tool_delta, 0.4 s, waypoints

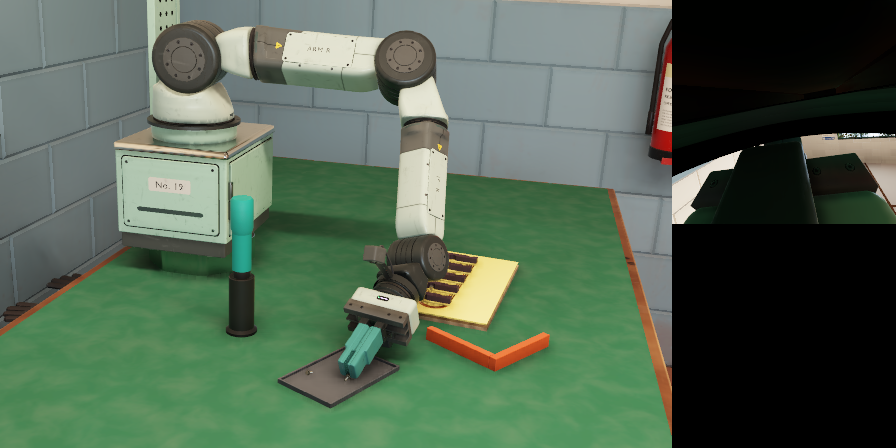R 41 529 1025, -46 41 -79, 87 0 -50, 5. Camera 552, 1 31 95, 100 -4 0

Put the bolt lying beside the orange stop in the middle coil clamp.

R498500499500500500502
